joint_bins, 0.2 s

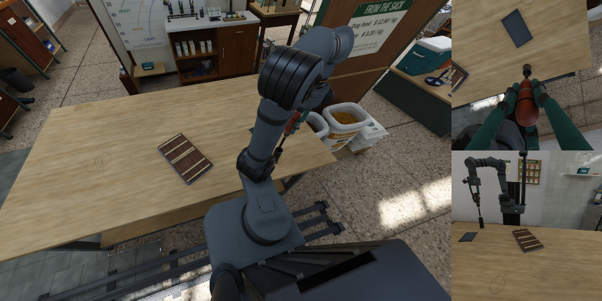R joints 7 52 -3 105 -27 92 69, 349 -238 279, 0 0 -100, 42 -91 0, 33. Torso joints 685. Base. Camera 8 148 747, 54 -16 -83, -29 -96 0

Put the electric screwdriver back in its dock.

125 134 131 145 138 103 135 0 128 128 128 128
